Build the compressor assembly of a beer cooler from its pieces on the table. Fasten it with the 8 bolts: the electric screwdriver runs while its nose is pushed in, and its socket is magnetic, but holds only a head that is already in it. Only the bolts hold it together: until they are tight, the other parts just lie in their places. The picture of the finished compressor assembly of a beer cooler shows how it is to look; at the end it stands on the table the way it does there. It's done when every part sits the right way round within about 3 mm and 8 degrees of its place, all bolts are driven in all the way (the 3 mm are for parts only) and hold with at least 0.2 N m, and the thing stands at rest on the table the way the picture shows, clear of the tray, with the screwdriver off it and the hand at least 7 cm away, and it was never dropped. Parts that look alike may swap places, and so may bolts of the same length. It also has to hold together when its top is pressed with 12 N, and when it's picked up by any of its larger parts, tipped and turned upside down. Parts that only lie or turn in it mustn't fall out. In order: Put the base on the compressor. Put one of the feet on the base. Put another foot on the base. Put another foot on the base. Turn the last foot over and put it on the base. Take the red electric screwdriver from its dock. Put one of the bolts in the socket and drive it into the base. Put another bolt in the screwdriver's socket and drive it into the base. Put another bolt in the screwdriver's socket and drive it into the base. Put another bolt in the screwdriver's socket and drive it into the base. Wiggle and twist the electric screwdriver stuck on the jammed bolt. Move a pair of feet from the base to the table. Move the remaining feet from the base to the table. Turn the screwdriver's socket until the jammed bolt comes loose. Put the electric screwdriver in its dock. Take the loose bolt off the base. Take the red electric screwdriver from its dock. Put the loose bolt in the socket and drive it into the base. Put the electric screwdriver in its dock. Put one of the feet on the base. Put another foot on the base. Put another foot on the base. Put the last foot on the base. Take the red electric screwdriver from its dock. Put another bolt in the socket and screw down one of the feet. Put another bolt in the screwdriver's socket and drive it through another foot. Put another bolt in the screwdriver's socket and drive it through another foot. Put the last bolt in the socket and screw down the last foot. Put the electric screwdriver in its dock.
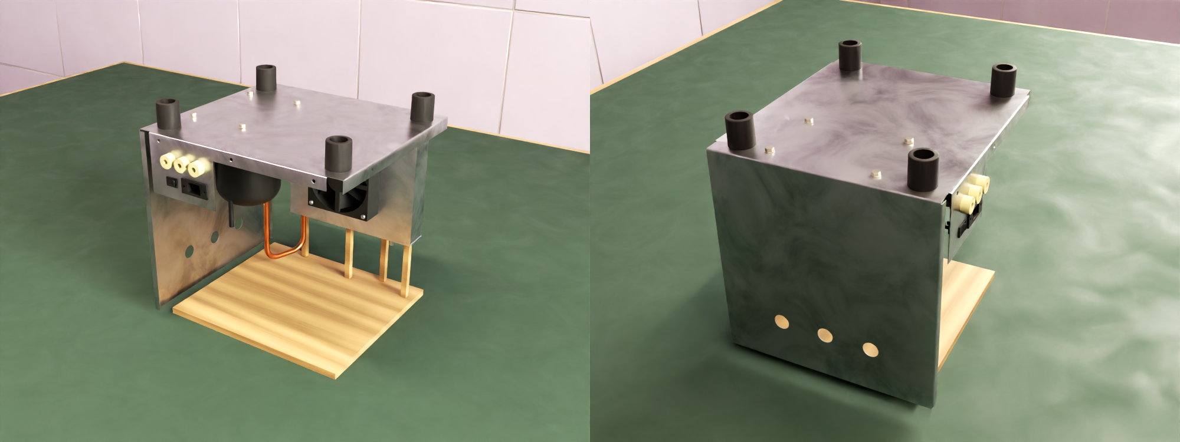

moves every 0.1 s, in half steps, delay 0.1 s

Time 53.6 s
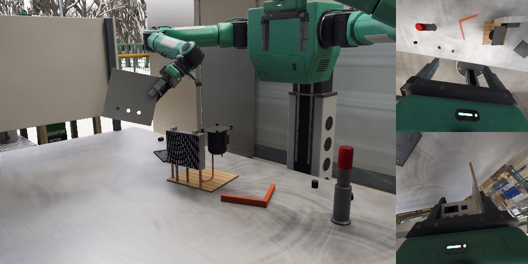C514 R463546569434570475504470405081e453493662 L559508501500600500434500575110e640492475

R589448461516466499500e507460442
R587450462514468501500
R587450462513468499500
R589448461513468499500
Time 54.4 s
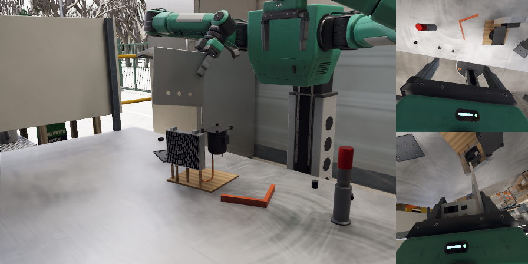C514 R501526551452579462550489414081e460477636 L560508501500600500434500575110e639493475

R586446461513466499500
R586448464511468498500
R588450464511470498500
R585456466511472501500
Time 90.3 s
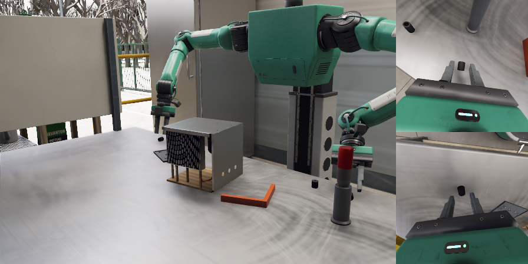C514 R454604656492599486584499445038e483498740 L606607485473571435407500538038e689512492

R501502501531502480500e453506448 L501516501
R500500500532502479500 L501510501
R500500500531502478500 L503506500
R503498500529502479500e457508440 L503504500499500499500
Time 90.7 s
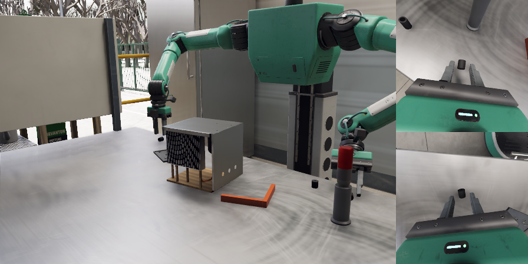C514 R454604656506600506583499444038e473500729 L606610485473571435407500537038e688513492

R503496500531502480500
R501498499531502480500
R503500500531502480500
R503502500528502483500
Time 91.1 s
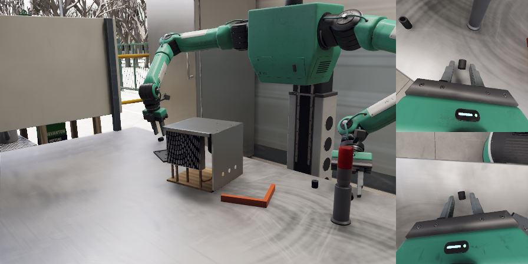C514 R454604656521594528582499443038e465502716 L606610485474571434407501537038e688513492

R500508500522500486500
R500514500515500489500e479510452
R501518501510500493500
R501518501506500497500
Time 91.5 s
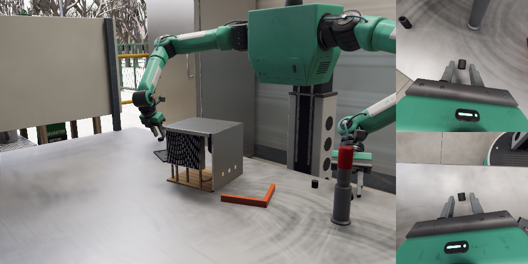C514 R454607656529587540582500442038e461504706 L606610485474571434407500538038e688514492

R501518501
R501514501
R500508500
hold
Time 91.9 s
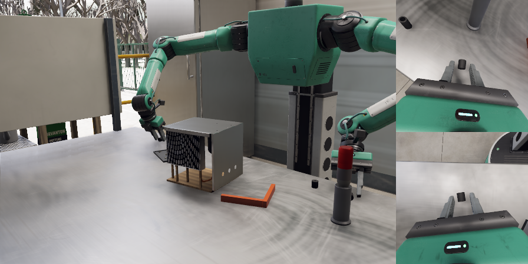C514 R454610656529587541582500442038e460506704 L606610485474571434407500537038e688514492

hold
hold
hold
hold
R501498501
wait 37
R499496501501502499462 L500500500500500503462
hold
hold
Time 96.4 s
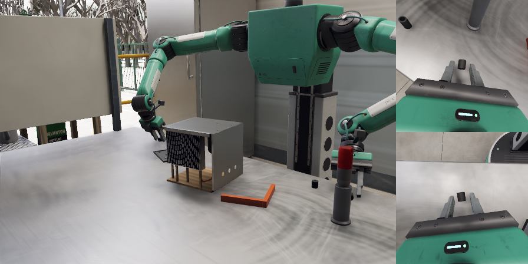C514 R454610656530586541581500442028e460506704 L606610484473570434407499537025e688514492

hold
hold
R501494501 L503494500
R501488501 L503488500
R501482501 L501482501
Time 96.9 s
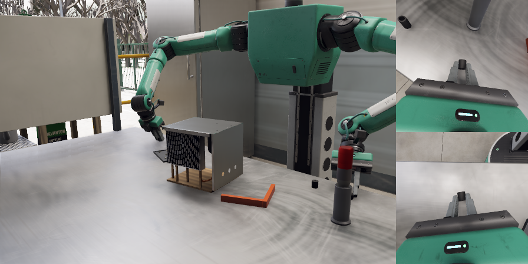C514 R454609656530586541581500442018e460505705 L606609484473570434407499537019e689513492

R501478501 L501478501
R503474497499500501500 L497474503501500499500
R503472495497502503500 L494470505504500499500
R502474487495504507500 L484470512510498496500
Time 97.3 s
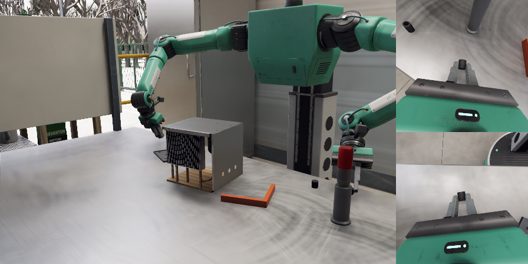C514 R454605656529587540581500441018e461503707 L605605485473571435407500537019e690510493

R503476479492506512500 L472470520516498494500
R502474469489508518500 L457464527523500490500
R502470460486510523500 L449456533529500487500
R501468456484512527500 L445452538533500486500
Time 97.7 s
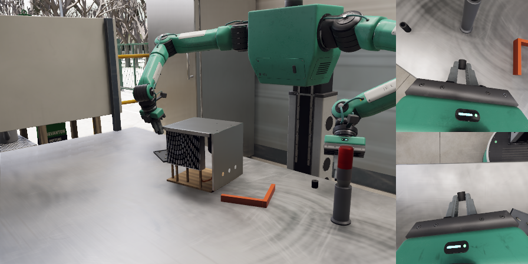C514 R454599650521592533578505437018e462501710 L598597489478581445407500537019e687510490

R500464452481512530500 L443450541536500486500e452498473
R501462450480512529500 L443448541536500486500
R504460453480514529500 L441448542536500486500
R504460453481514530500 L441448542536500486500
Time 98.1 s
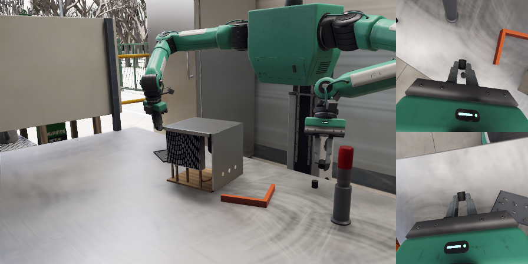C514 R454591638500599517568512428018e464498713 L584585499488595472407500537019e676510485

R503458452481512530500 L443448541536500486500
R503460452483512529500 L443448541535500485500
R503460452483514529500 L443446541535500485500e419496476
R500460452481514530500 L444444542536500486500
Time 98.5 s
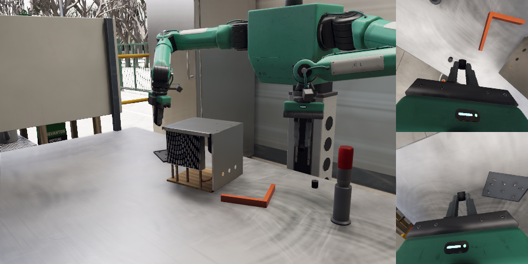C514 R455583629482598507559516421018e463497713 L573575506498600494407500537019e660511479

R500458452480512529500 L445444541536500486500
R503456452480512529500 L447446542536500486500
R503456452481512530500e485494465 L444446542533500486500
R501458453483512529500 L441452542533500486500
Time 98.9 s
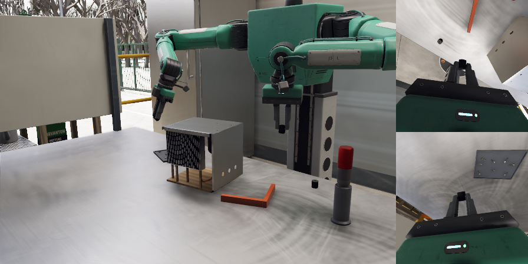C514 R454574618461592496547516413018e461497708 L560563515508597521407500537019e643510477

R501456453481514530500 L435460545536500486500
R503454455481514530500 L432474547536500486500
R504454456481512530500 L429486547536500486500
R504456456483512529500 L431496546533500486500e411524515
